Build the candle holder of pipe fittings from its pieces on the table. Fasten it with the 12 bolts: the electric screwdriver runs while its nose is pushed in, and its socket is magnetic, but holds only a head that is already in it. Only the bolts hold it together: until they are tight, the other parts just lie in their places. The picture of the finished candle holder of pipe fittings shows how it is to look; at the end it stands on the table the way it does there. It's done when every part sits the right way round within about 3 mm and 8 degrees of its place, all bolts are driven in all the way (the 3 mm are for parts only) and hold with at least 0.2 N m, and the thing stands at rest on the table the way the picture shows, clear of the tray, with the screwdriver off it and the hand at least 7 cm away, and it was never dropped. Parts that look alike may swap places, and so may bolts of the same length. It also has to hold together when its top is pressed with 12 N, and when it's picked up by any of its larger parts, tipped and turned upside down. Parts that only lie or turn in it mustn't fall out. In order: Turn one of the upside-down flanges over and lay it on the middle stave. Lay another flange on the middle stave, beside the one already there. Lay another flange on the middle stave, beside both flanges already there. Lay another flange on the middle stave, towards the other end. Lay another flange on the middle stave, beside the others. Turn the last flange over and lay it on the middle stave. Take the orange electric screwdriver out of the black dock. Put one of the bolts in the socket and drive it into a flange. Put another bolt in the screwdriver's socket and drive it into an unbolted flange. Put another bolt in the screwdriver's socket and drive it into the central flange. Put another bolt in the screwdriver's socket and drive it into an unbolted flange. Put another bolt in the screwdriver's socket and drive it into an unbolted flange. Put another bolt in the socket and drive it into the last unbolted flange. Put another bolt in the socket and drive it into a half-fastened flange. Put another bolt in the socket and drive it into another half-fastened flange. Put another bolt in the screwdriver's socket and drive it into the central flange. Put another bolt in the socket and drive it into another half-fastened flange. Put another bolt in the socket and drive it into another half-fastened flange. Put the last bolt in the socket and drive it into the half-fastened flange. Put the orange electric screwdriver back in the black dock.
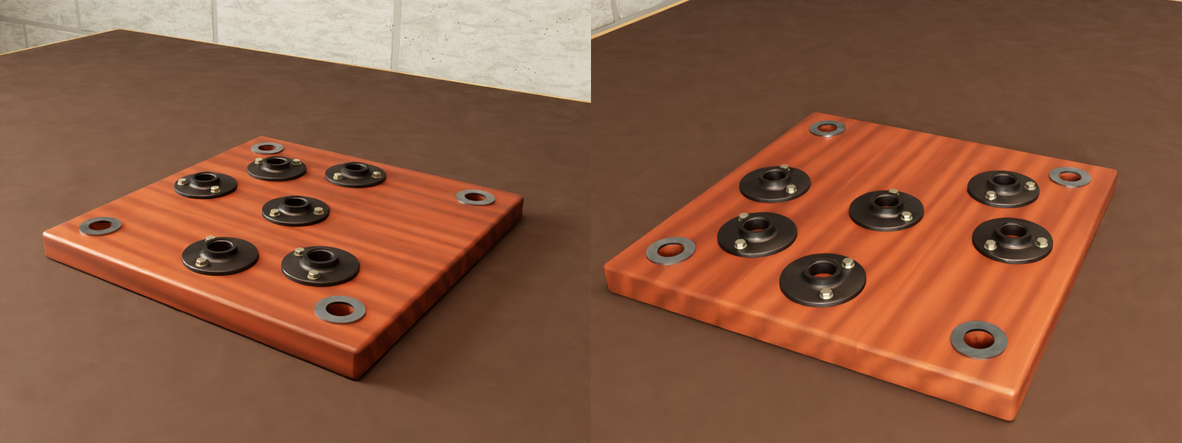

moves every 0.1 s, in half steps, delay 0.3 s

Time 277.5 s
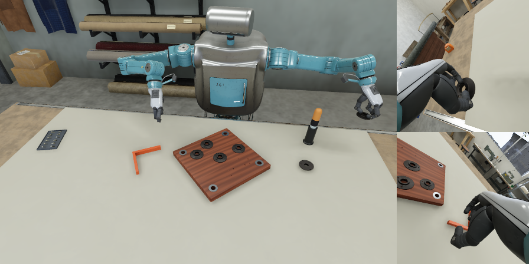C539 R453665472500600499499499400023t516520606i517573608m506544574e404633550 L676662464499600502458497591012t517472606i518434607m506455563e671643550

L450456486
L440472483500502500500t501495498
L433484481
L429492480500502500500
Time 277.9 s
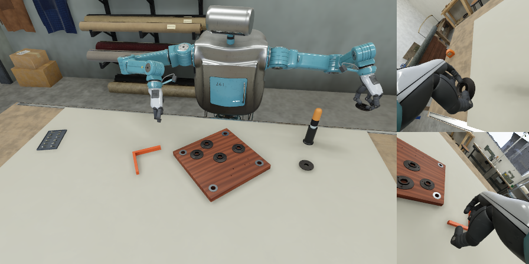C539 R453665472500600499499499400023t516520606i517573608m506544574e405632550 L668649462499600503460497591012t516472606i518434608m506455563e672638543

L425498479
L422500480500502500500
L424500481500504500500
L425498479
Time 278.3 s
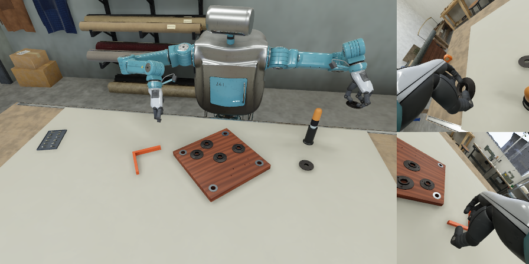C539 R453665472500600499499499400023t516520606i517573608m506544574e405632550 L654645458499600503461497592012t517472607i518434607m506455563e673632536

L425500479
L424500481499502502500
L424500481
L425500479500502500500e479462445
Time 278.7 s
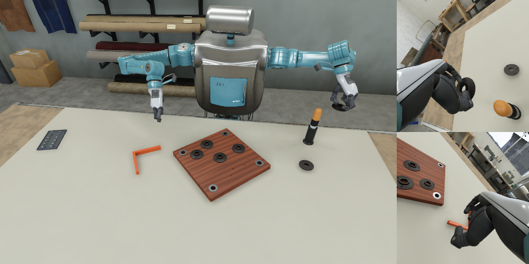C539 R453665472500600499499499400023t516520606i517573608m506544574e405632550 L638645454500600503463497593012t517472607i518434607m506455563e671626527

L425502479500502500500
L424500481
L425500479500502500500e465464443
L425498479
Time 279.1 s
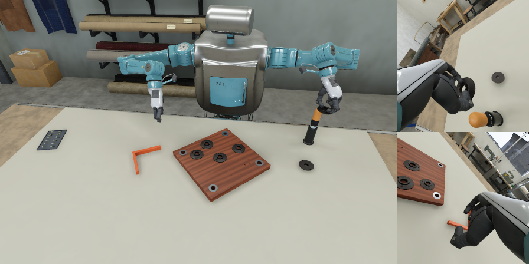C539 R453665472500600499499499400023t516520606i517573608m506544574e405632550 L622645450499600503464497593012t517472607i518434607m506455563e668619515

L426496481499502502500
L426498481499504502500
L425498479e449468448
L422498480500502500500
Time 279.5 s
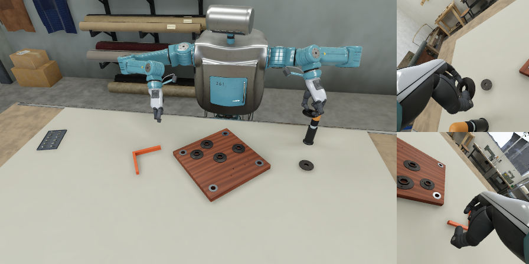C539 R453665472500600499499499400023t516520606i517573608m506544574e405632550 L605645446500600503465497593012t517472607i518434607m506455563e660611502

L424498481
L426498481500502500500
L427498479
L425500479499502502500e438482464
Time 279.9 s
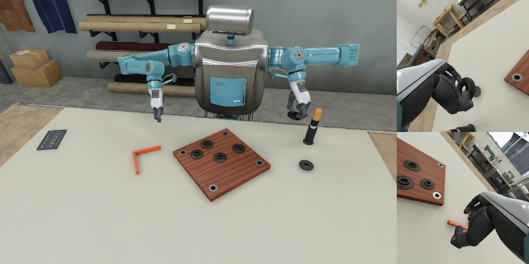C539 R453665472500600499499499400023t516520606i517573608m506544574e405632550 L589645442499600503466497594012t517472607i518434607m506455563e649605491

Re499500502 L425502479497502501500
L425500479498502499500
L426500481
L432516483499502502500
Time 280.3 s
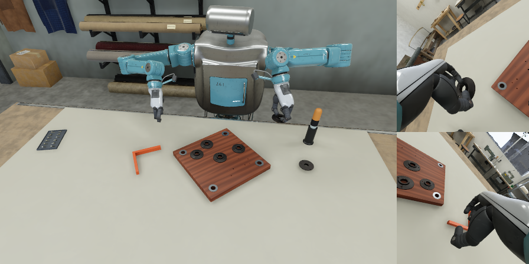C539 R453665472500600499499499400023t516520606i517573608m506544574e404633550 L573645438499600504467496594012t517472607i518434607m506455563e635601481

L437526480499504502500
L444538485
L449548488
L459556489500502500500
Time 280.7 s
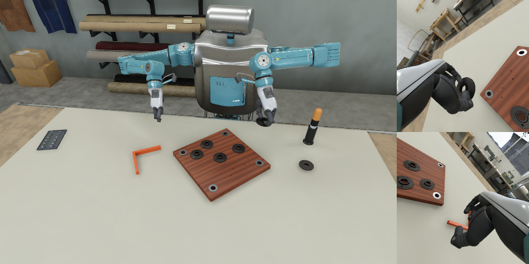C539 R453665472500600499499499400023t516520606i517573608m506544574e405632550 L557646434499600503469497595012t517472607i518434607m506455563e620598475

L469556492
L482554497
L492552500
L496550499
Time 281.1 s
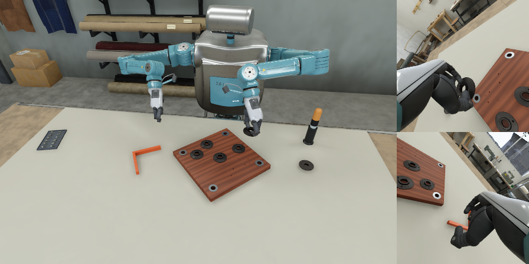C539 R453665472500600499499499400023t516520606i517573608m506544574e405632550 L546656431500600503470497595012t517472607i518435607m506455563e610603471

L498550499
L500550500e499520496
L502550501
L500548500
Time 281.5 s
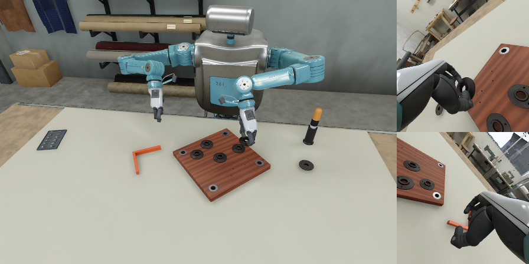C539 R453665472500600499499499400023t516520606i517573608m506544574e405632550 L543667430500600503471497595012t517472607i518435607m506455563e607609469

L500548500
L500548500
L502548501
L500542500e497516497
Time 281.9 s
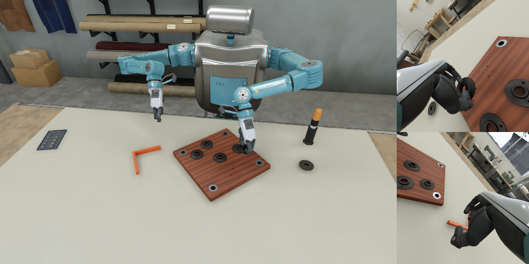C539 R453665472500600499499499400023t516520606i517573608m506544574e405632550 L543678430500600503471497595012t517472607i518435607m506455563e607614467

L500532500
L500518500
L500508500
L500504500
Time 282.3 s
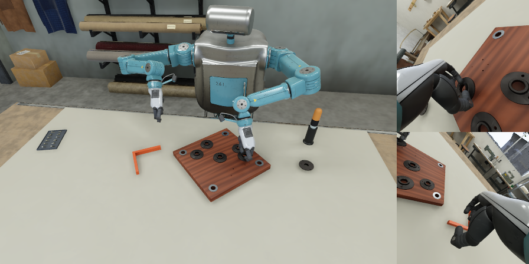C539 R453665472500600499499499400023t516520606i517573608m506544574e405632550 L543689430499600503471497596012t517472607i518435607m506455563e606620467

hold
hold
hold
hold
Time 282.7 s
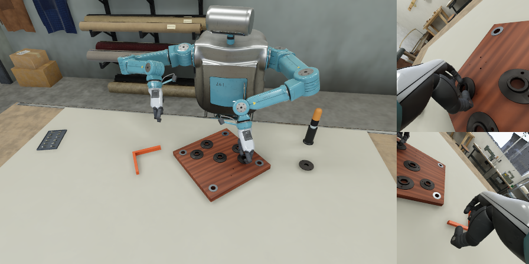C539 R453665472500600499499499400023t516520606i517573608m506544574e405633550 L543691430499600503470497595012t517472607i518435607m506455563e605621466

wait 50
L500500500501500498500
L498502499500500494500
L498504499500500492500
L498506499501500490500
L497508501501500490500
L497506501500500492500
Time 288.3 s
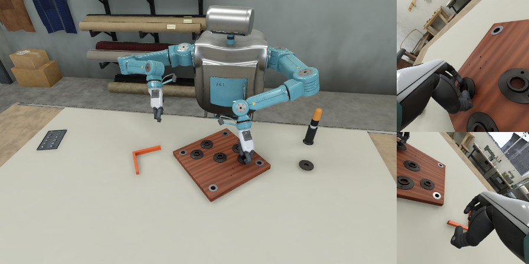C539 R453665472500600499499499400023t516520606i517573608m506544574e405633550 L543692430501600503470497596012t517472607i518435607m506455563e604621466

L500506500500500494500
L500506500501500496500
L500506500
L500504500
